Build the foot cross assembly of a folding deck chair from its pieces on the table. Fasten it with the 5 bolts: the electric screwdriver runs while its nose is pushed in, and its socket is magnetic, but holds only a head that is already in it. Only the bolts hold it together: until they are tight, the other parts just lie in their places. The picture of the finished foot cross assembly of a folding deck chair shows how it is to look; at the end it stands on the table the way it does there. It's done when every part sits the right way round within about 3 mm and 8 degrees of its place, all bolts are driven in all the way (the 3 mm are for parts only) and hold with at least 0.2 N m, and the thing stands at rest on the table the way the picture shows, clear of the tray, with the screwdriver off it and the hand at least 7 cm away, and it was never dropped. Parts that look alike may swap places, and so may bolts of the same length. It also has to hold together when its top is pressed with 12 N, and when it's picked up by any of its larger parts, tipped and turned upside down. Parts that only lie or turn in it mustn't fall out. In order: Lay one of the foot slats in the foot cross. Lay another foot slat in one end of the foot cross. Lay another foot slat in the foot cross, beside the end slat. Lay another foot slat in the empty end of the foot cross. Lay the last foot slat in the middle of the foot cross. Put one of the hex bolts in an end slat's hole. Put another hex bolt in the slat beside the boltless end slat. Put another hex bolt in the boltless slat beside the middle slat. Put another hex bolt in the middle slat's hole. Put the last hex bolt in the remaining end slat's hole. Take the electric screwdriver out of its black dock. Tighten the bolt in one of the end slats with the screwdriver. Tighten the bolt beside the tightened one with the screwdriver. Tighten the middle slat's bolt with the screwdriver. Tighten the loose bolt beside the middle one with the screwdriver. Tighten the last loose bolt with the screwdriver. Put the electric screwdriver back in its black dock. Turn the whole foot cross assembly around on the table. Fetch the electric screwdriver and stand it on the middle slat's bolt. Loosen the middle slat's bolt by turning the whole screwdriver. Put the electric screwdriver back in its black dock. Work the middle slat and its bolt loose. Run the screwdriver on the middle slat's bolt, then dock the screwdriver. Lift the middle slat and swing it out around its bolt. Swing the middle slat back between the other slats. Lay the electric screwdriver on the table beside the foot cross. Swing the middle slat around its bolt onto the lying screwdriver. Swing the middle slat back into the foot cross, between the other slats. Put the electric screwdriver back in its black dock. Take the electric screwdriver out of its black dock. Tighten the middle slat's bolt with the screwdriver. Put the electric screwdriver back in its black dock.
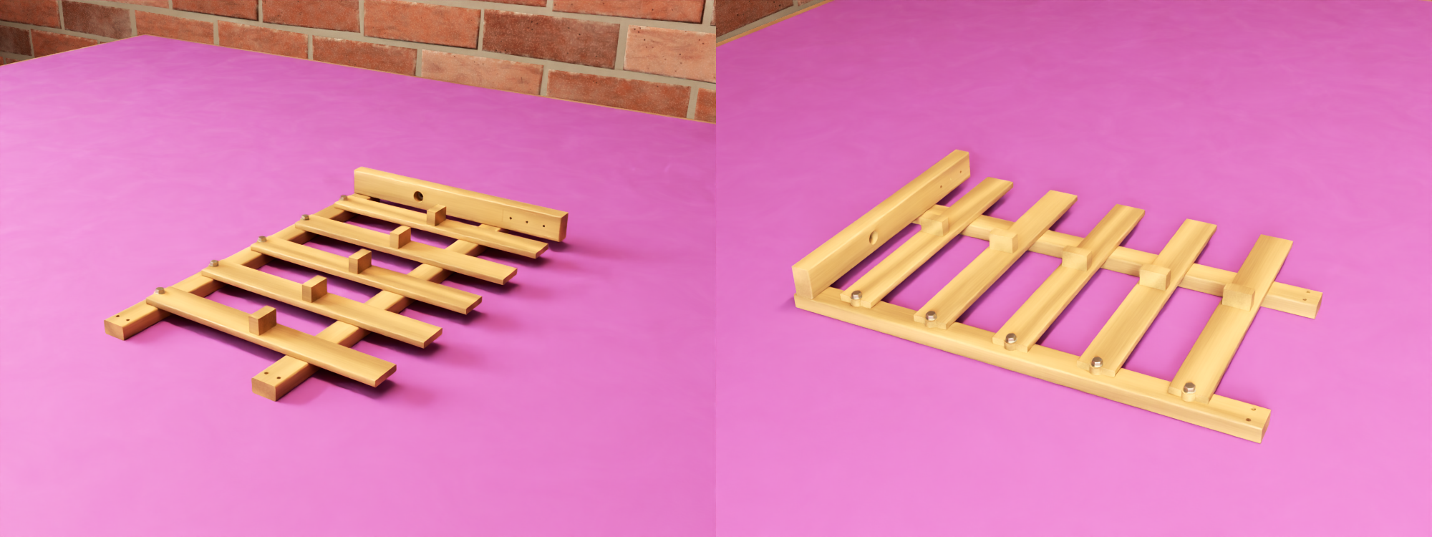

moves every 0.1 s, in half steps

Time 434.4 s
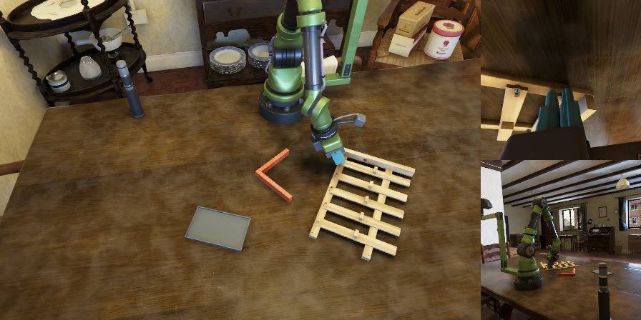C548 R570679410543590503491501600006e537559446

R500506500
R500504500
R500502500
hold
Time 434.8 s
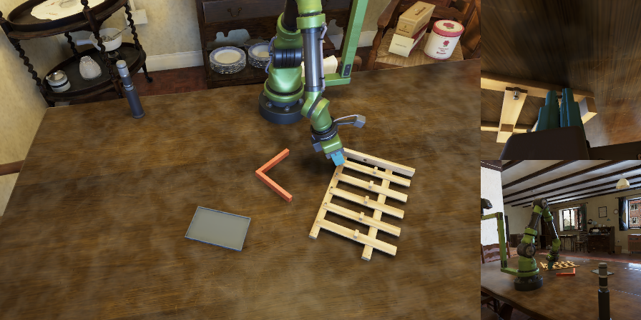C548 R570679410543590503491501600006e537559445

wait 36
R500500500500500500514
R500500500500500500509
hold
hold
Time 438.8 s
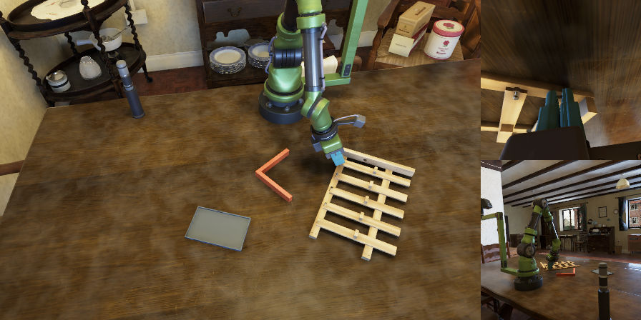C548 R570679410543590503491501600006e537559445

hold
hold
hold
hold
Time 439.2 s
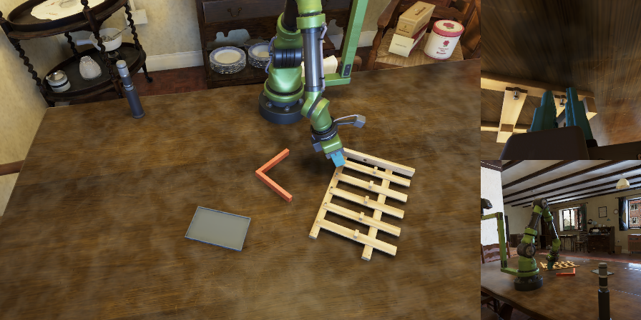C548 R570679410543590503491501600015e537559445

hold
hold
hold
hold
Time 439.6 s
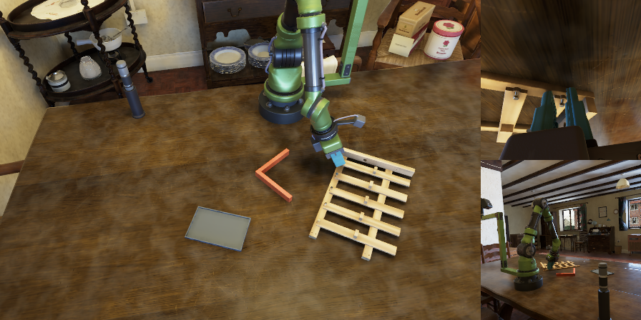C548 R570679410543590503491501600015e537559445

hold
hold
hold
hold
hold
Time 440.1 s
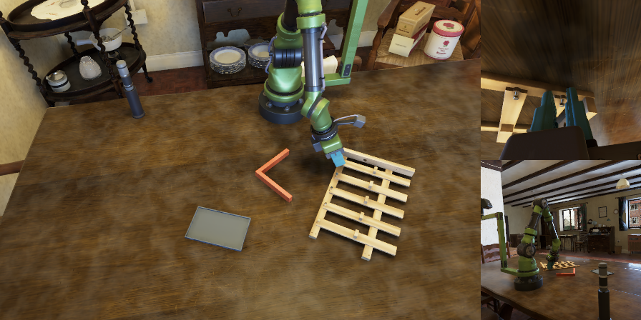C548 R570679410543590503491501600015e537559445

hold
hold
hold
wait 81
R500498500
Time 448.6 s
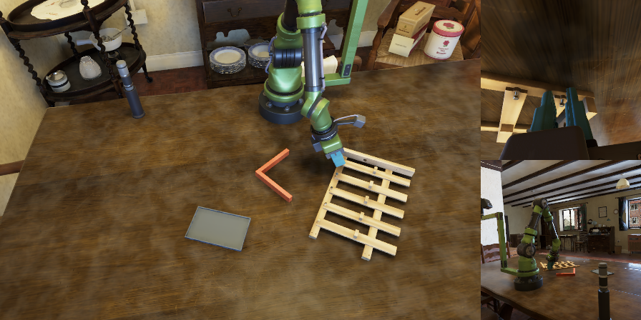C548 R570679410543590503491501600015e537559445

R497492500
R492476497
R482458492500504503500
R461444484500508506537
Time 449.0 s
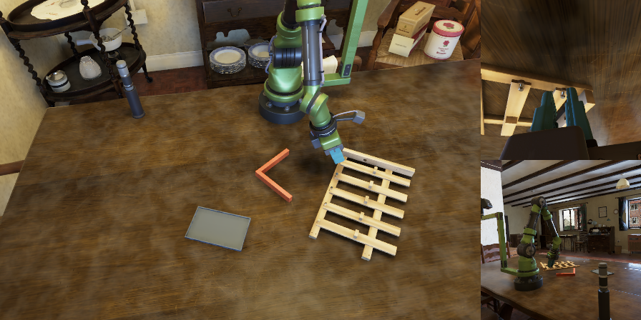C548 R568674409542591502492502600015e537557451

R440438477500512508500
R422442472501516513500
R406452473501520516500
R397466478501520516500
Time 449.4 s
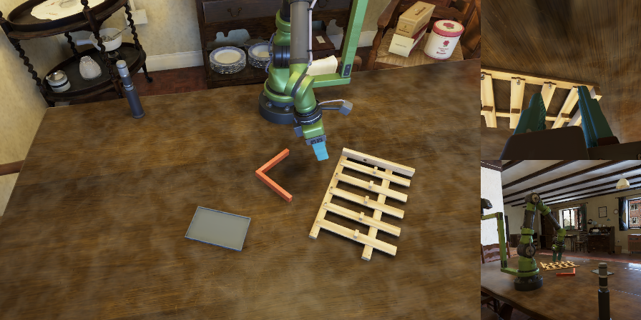C548 R552661404534594497504501600048e535554462

R396476485501520516500
R396482493502522514500
R394482501504520516500
R394482506504520516500
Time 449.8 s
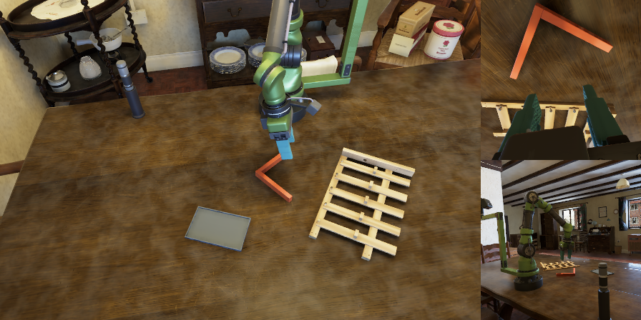C548 R528656402522597494520501598052e532553465

R396484512504520516500
R397484519505520514500
R397484528505518514500
R397484530504518513500
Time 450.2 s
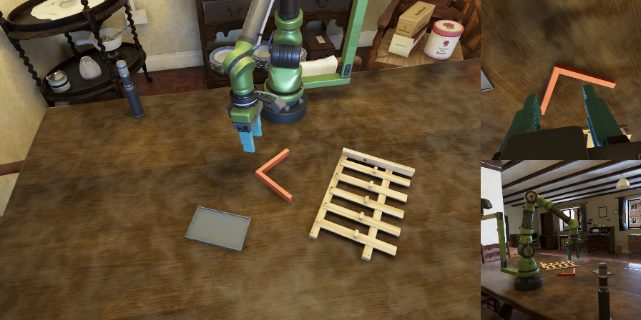C548 R505653406511599495534501594052e531553466

R398486535505518512500
R400486539507518513500
R405488542507518513500
R408488545505516512500
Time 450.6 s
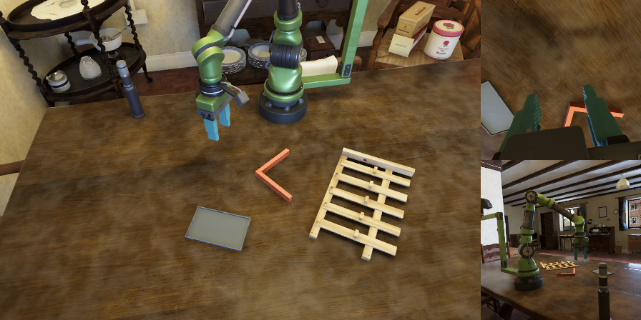C548 R483649415502600498547501588052e528554465

R409486549507516510500
R412486552507516510500
R413488556507516510500
R413488559507516510500
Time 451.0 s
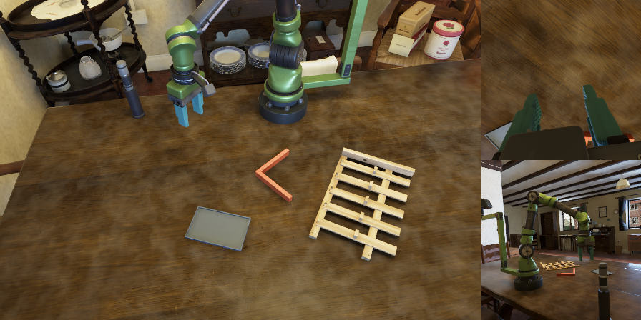C548 R463646427494600503558501582052e524554463

R414486561507514510500
R414484563508514509500
R416486565508514509500
R420486567508514509500
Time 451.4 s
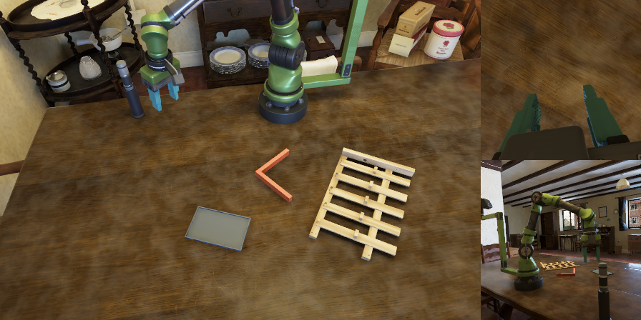C548 R444643441489599510566500575052e518557459

R423486567507514507500
R423488567507512507500
R421490571507512507500
R424488574507514507500
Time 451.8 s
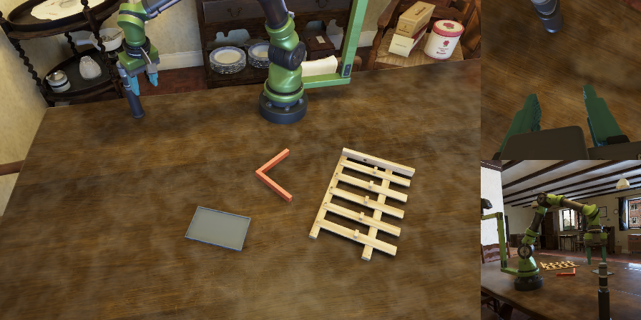C548 R426641456485598516573500568052e508561455

R425486575507514507500e451528483
R431488573507512507500e450534473
R438490566505510506500e451538474
R449494553505506506500e457534480
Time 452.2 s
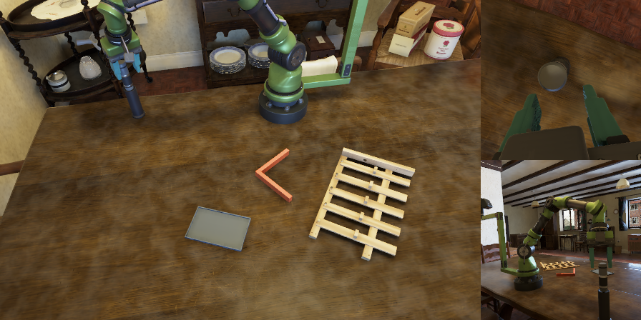C548 R411638472483596523580500561052e497568451

R466500537504504504500
R482512522e481522485
R494524508501502501500
R499534499e492518477
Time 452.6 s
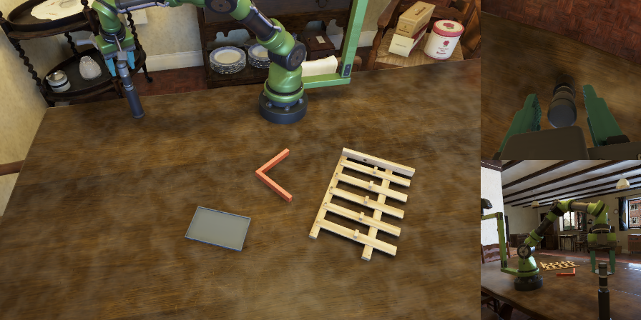C548 R406640477482595525581500559052e492573448

R500536500
R500534500
R500526500
R501520501
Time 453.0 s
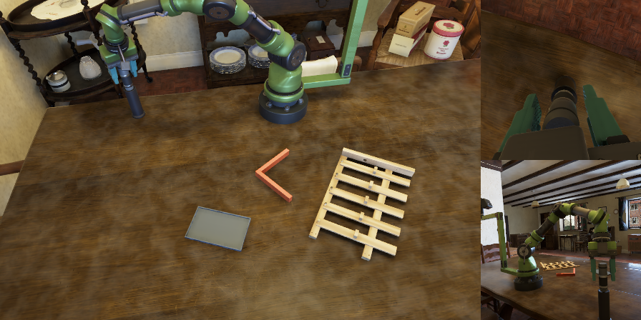C548 R406647477482595525581500558052e490575445

R501514501
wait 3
R499500499
hold
hold
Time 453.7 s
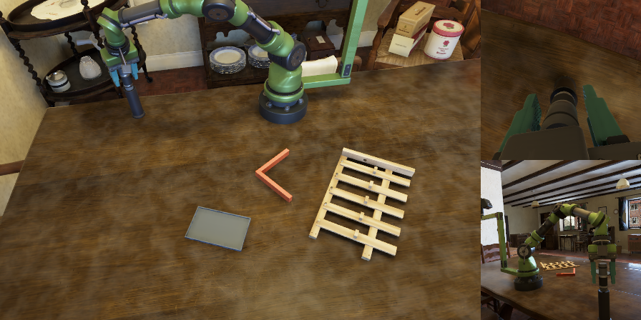C548 R406649477482595525581500559052e490576445

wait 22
R500500500500500500460
R500500500500500500460
R500500500500500500460
hold
hold
R500500500500500500460
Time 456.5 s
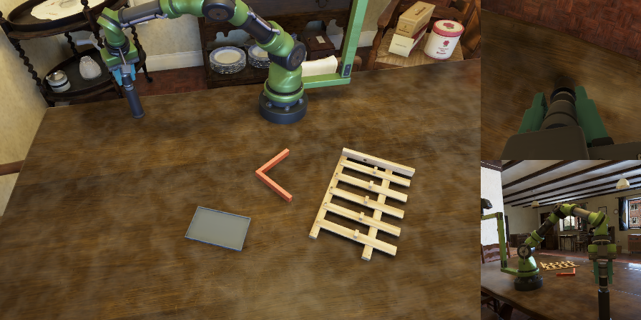C548 R406649477482595525581500559034e490576445

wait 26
R501498501
R501494501
R501478501
R500458500
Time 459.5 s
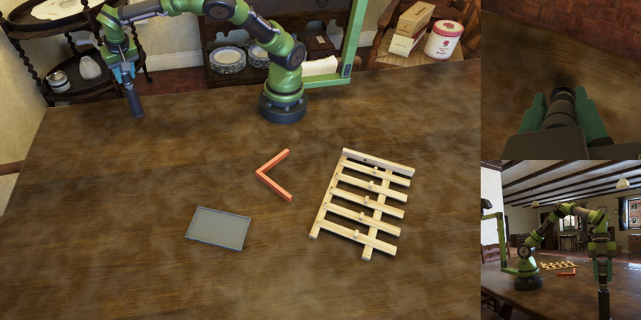C548 R406646478482595525581500558034e491575445

R499438499
R500428500
R501424501
R501426501
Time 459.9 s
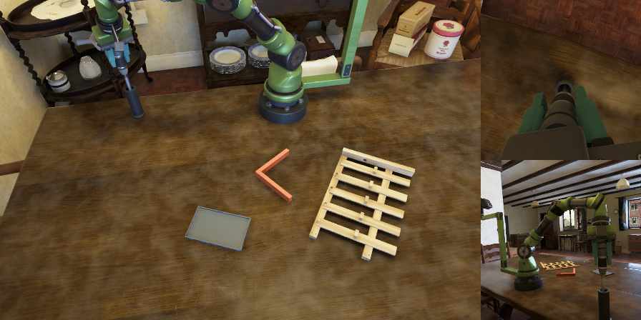C548 R406631478482595525581500559034e493572448

R503436497
R507450493500496500500
R520468481500492500500
R541484465500486500500
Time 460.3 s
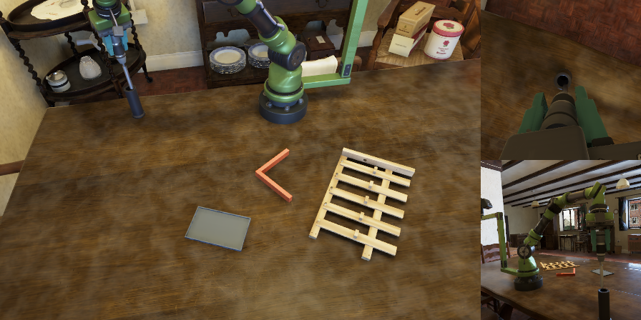C548 R410621474480595524578500562034e497569449

R560496453500482500500
R573504443499478499500
R580508436500474497500
R582508429501474499500
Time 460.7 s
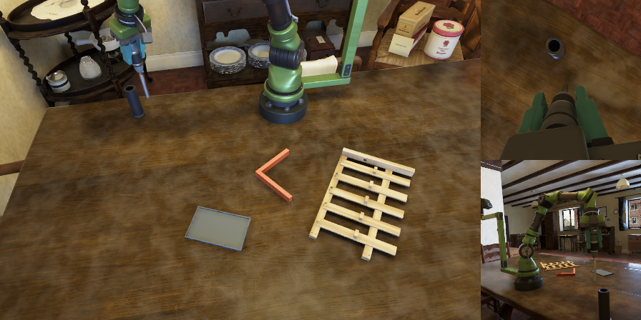C548 R424622463477595521568500574034e515560452

R580508428500474500500
R579510432499474499500
R577510433499474499500
R579508432500474500500
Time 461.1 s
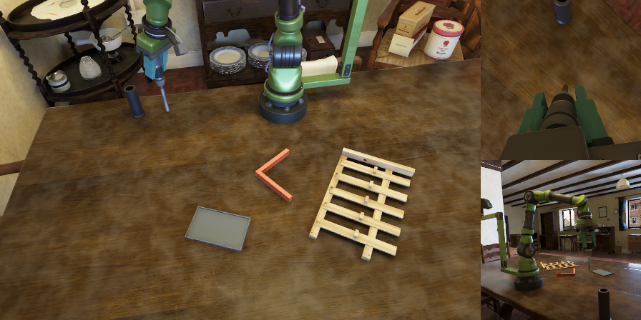C548 R444624446472595515549501587034e528554466

R582508429501474499500
R583506428500474497500
R582504429499474499500
R582504432500474500500
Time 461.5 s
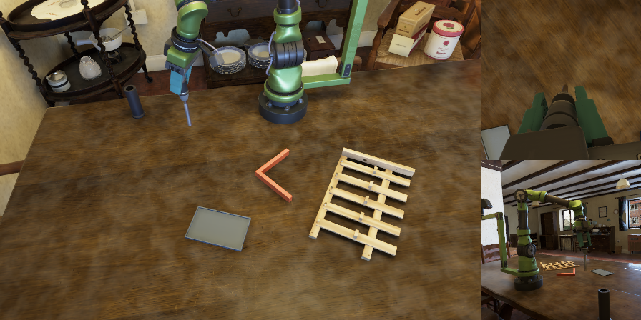C548 R462626430470595509530500595034e528553481

R582504432500474500500
R583504431499474499500
R583504431499474499500
R583506431500474500500
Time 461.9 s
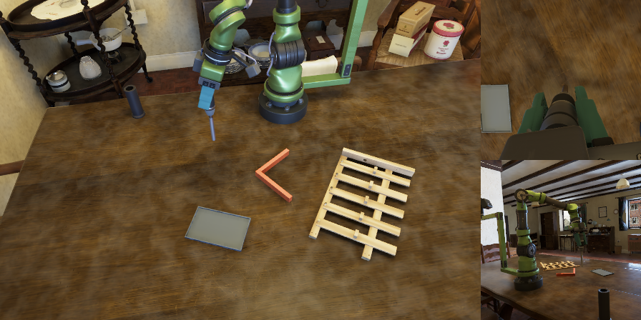C548 R480627415469595503511500599034e528553483

R582506429500474500500
R580508431499474499500
R579508429499474499500
R580506428500474500500
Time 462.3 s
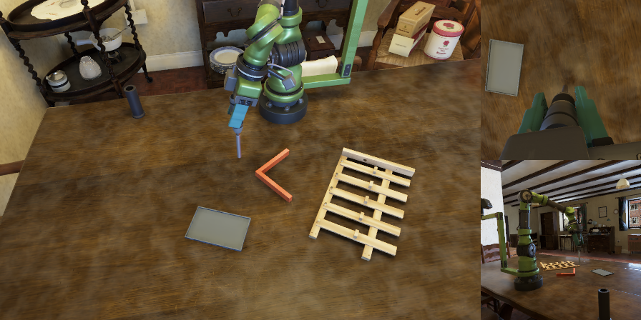C548 R498629399469595497491500600034e531552475

R582504429500472500500
R583506431499472499500
R583506431499474499500
R582506429500474500500
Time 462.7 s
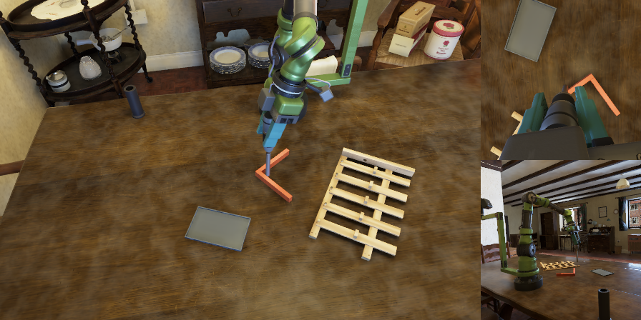C548 R517631384470595491470500596034e538553465

R582508429500474500500
R582508429499474499500e543516449
R580514431499474499500
R579522435499474501500
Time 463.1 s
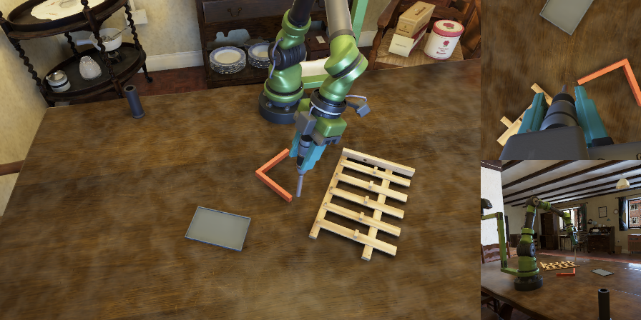C548 R535634368473595485452500588034e547557453

R568530444499478501500
R558534457499482499500
R538534470499488499500
R518528484500494500500
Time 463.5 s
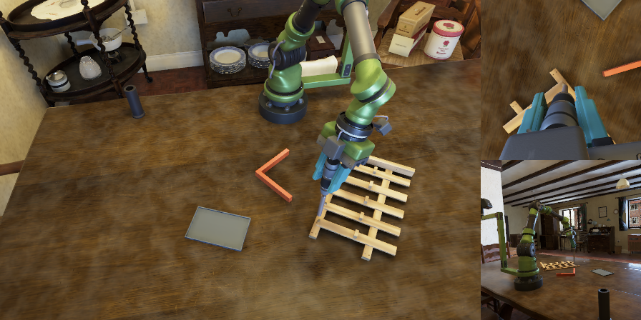C548 R546642360475595482442500581034e553562444

R506520495
R500512497
hold
hold
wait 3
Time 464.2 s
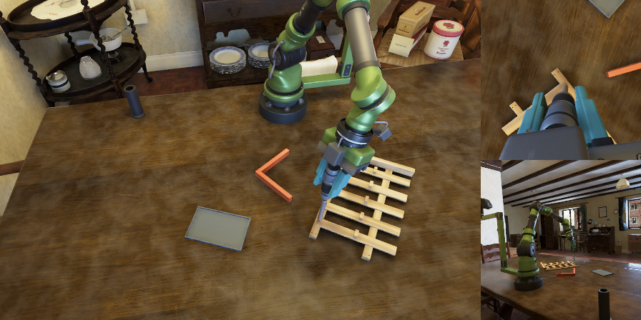C548 R546644359475595482442500581034e554563443

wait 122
R500500500
R499502501
R499504501
R499504501
R500506500
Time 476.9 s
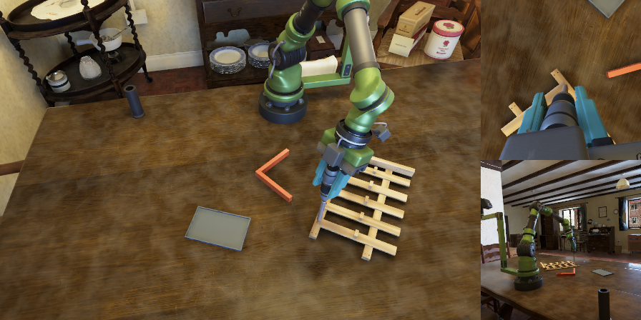C548 R546645359475595482442500581034e554563443

R500506500
R500508500
R500512500
R501514501
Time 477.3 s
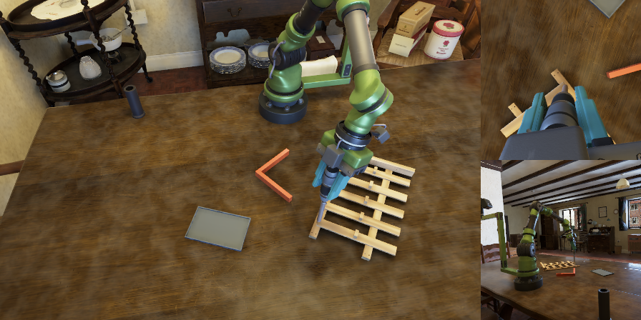C548 R546645359475595482442501581034e554564442

R500514503
hold
R500510500
hold
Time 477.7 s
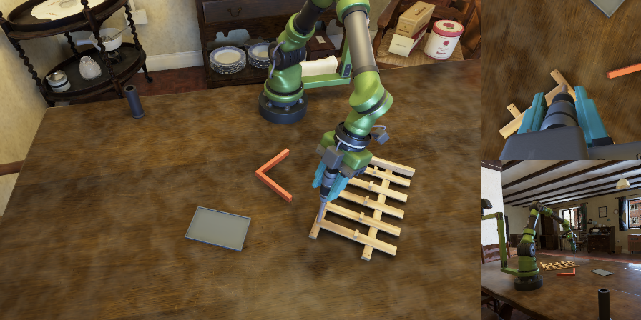C548 R546647359475595482442500581034e554564442

hold
hold
hold
hold
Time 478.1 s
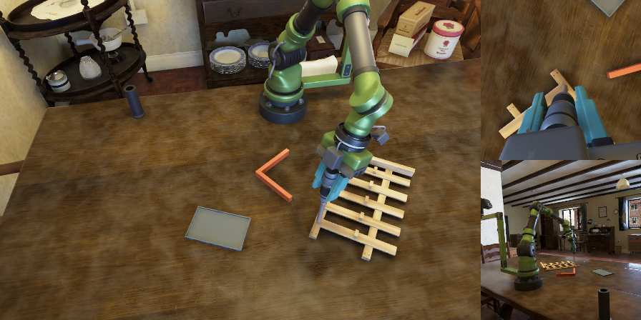C548 R546647359475595482442500581034e554564442

R500510500
hold
hold
hold
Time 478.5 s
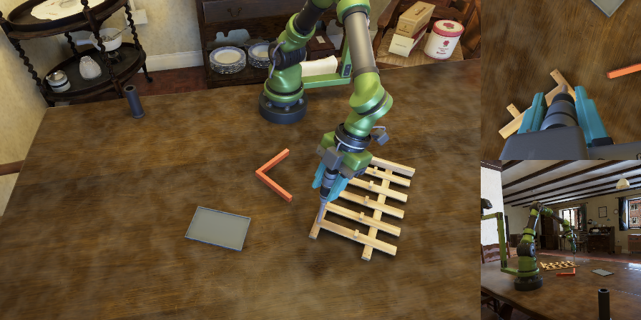C548 R546647359475595482442500581034e554564442

R500508503
hold
R499508501
R500510500500500500500
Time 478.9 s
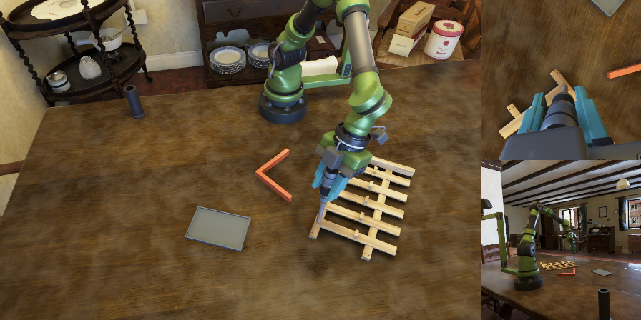C548 R546647359475595482442501581034e554564442

hold
hold
hold
hold
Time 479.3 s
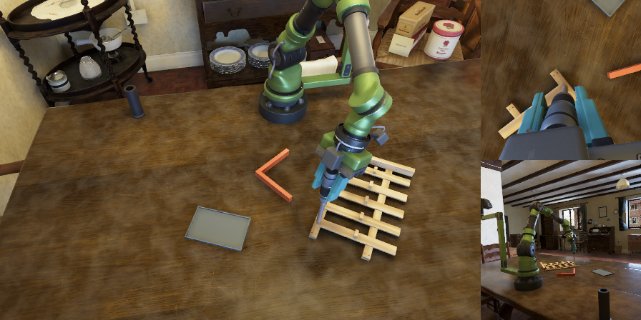C548 R546647359475595482441500581034e554564442

R500510500
hold
R499510499
hold
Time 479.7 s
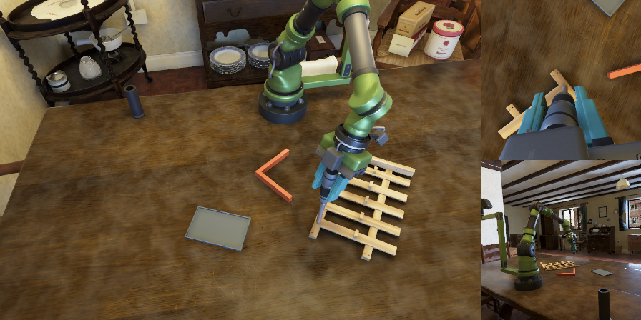C548 R546647359475595482441500581034e554564442

hold
hold
hold
hold
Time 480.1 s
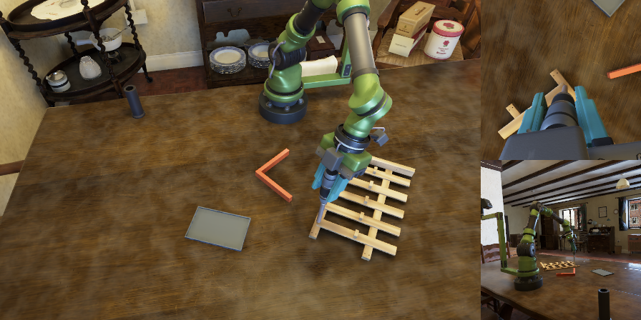C548 R546648359475595482441500581034e554564442

hold
hold
R500510500
hold
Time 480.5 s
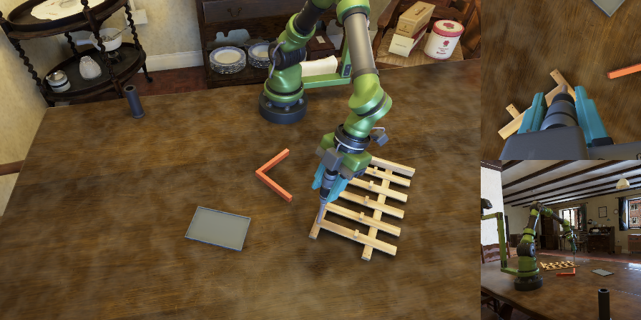C548 R546648359475595482441500581034e554564442

hold
hold
hold
hold
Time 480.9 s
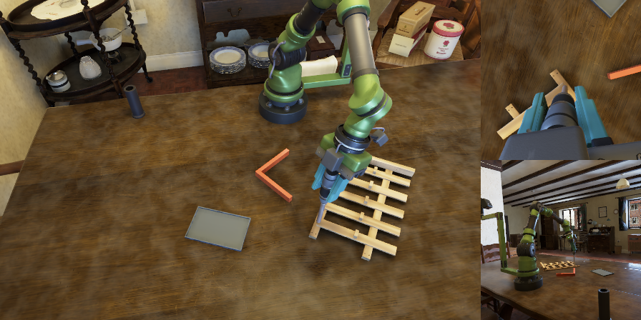C548 R546648359475595482441500580034e554564442

hold
hold
hold
hold
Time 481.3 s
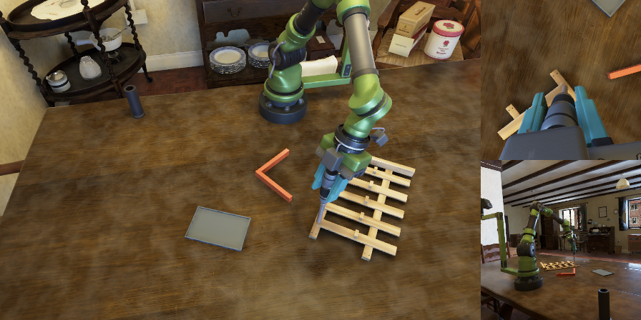C548 R546648359475595482441500581034e555564442

hold
hold
hold
hold
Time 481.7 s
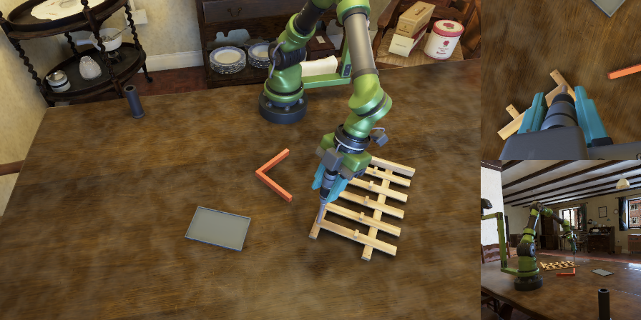C548 R546648359475595482441500581034e555564442

hold
hold
hold
hold
hold
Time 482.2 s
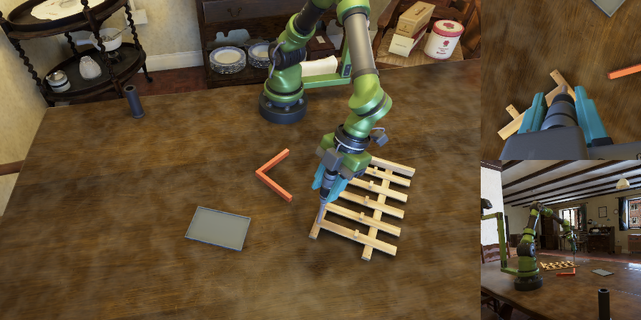C548 R546648359475595482441500581034e555564442

hold
hold
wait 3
R501508501
R503506509496500501500
